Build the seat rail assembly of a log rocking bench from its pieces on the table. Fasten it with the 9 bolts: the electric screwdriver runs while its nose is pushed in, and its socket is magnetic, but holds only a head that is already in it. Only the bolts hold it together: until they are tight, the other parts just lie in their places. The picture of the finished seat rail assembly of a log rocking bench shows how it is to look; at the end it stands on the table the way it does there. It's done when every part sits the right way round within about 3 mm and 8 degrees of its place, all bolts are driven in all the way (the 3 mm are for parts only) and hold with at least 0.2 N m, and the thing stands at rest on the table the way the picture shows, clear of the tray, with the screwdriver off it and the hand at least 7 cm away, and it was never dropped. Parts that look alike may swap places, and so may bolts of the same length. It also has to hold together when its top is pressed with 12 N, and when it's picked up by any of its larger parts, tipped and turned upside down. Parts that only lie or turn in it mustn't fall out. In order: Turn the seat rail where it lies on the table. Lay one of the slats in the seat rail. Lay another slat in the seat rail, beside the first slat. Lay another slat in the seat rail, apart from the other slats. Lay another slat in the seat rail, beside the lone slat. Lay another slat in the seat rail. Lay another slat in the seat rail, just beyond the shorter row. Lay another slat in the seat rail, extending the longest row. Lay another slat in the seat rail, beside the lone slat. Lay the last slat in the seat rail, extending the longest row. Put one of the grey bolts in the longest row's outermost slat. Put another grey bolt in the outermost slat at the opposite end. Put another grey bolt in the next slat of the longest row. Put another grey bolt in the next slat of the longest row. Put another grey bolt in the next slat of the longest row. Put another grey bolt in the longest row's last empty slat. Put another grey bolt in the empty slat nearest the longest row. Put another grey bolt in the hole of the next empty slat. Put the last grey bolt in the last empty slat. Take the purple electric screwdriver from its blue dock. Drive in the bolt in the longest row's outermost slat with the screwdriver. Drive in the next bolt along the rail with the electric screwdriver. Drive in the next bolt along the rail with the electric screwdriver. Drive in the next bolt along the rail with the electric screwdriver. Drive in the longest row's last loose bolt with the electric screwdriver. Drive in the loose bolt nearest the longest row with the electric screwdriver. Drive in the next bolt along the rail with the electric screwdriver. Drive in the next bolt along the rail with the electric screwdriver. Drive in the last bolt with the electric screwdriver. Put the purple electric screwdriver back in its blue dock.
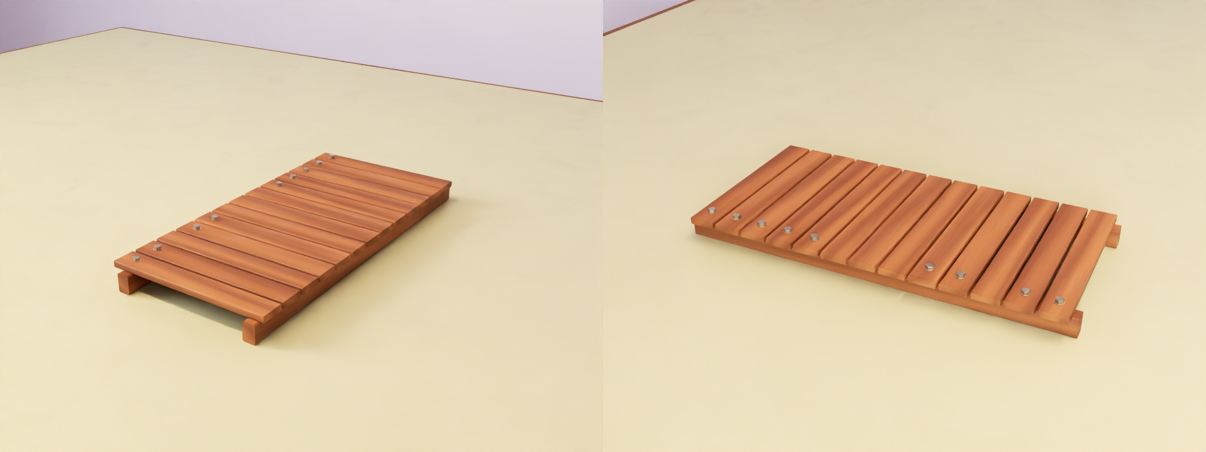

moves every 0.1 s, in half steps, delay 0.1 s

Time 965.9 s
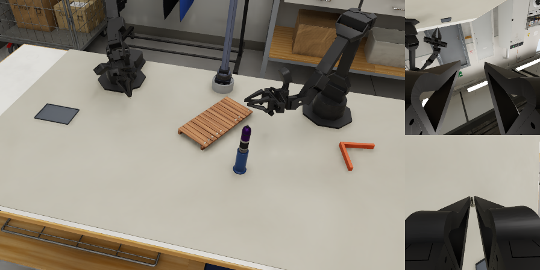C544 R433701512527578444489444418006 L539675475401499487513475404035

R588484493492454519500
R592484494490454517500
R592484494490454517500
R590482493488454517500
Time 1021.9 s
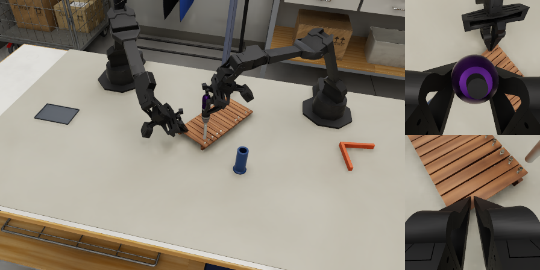C544 R489717479563576516532494405004 L504682465459591498494500600030

hold
hold
hold
hold
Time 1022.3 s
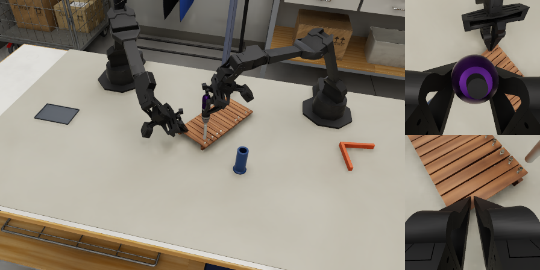C544 R489717479563576516532494405004 L504682465460591498494500600030

hold
hold
hold
hold
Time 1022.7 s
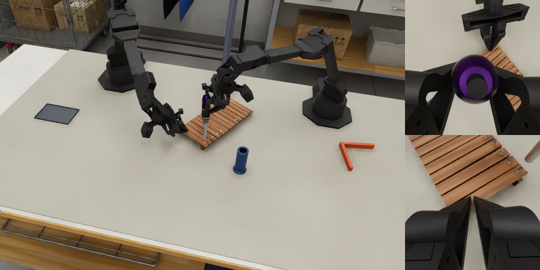C544 R489717479563576516532494405004 L504682465460591498494500600030

hold
hold
hold
hold
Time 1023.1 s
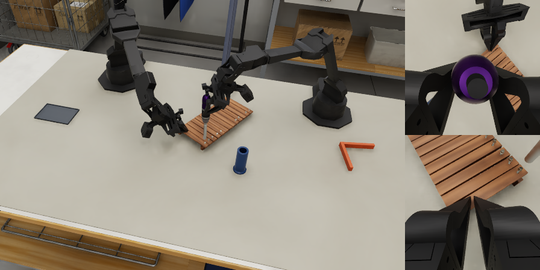C544 R489717479563576516532494405004 L504682465460591498494500600030

hold
hold
hold
hold
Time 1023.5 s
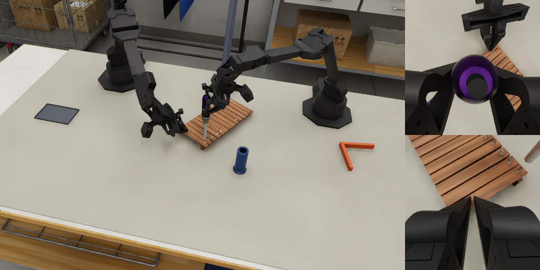C544 R489717479563576516532494405004 L504682465460591498494500600030

hold
hold
hold
hold
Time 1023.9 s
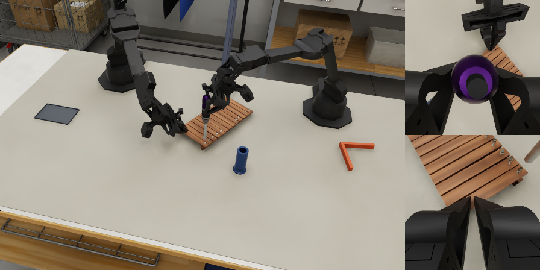C544 R489717479563576516532494405004 L504682465460591498494500600030

hold
hold
hold
hold
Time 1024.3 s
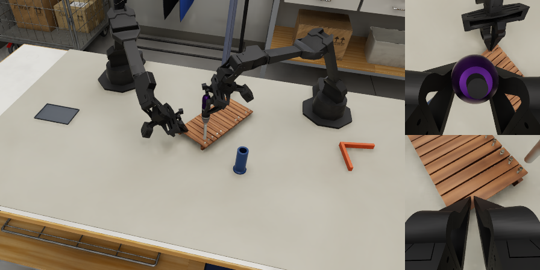C544 R489717479563576516532494405004 L504682465460591498494500600030

hold
hold
hold
hold
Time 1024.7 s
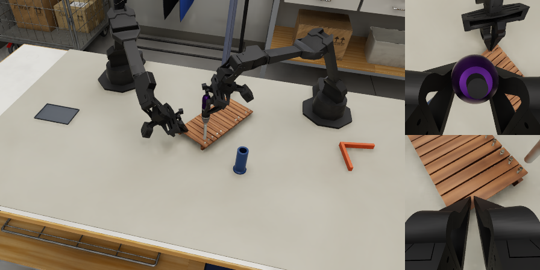C544 R489717479563576516532494405004 L504682465460591498494500600030

hold
hold
hold
hold
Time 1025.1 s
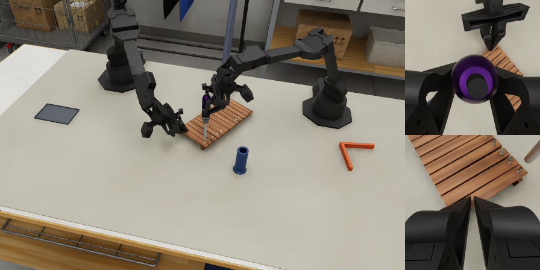C544 R489717479563576516532494405004 L504682465460591498494500600030

hold
hold
hold
hold
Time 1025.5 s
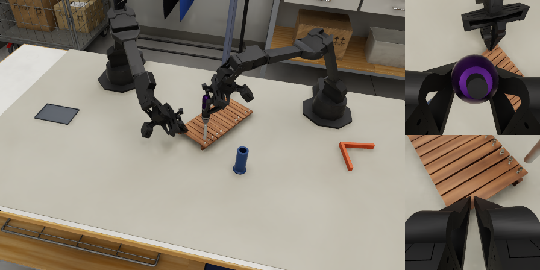C544 R489717479563576516532494405004 L504682465460591498494500600030

hold
hold
hold
hold
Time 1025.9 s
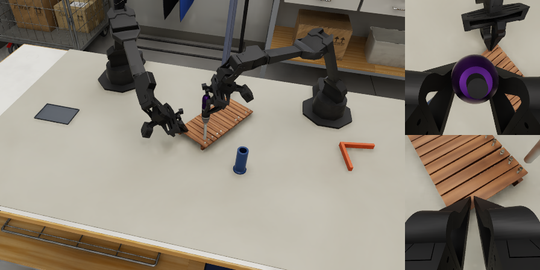C544 R489717479563576516532494405004 L504682465460591498494500600030

hold
hold
hold
L496476500
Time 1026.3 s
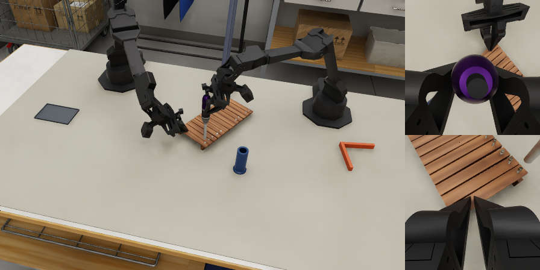C544 R489717479563576516532494405004 L504682465460591498494500600030

L500466498497500510500
L502456496495500515500
L505454493
L505450493
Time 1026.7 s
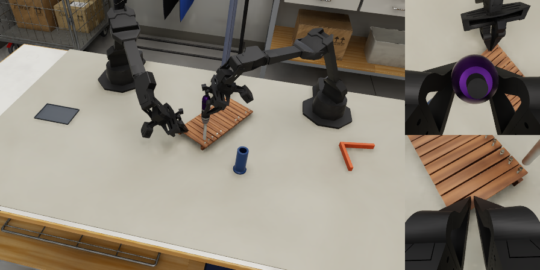C544 R489717479563576516532494405004 L504684465459591498494500600030

L505454493
L504464496
L500478498497500508500
L500490498498500504500
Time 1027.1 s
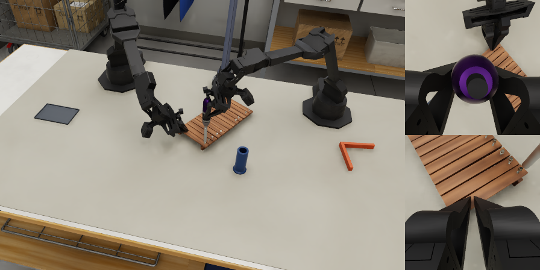C544 R489717479563576516532494405004 L504686464458591498494500600030

L500488496
hold
L499486492496500502500
L499484490
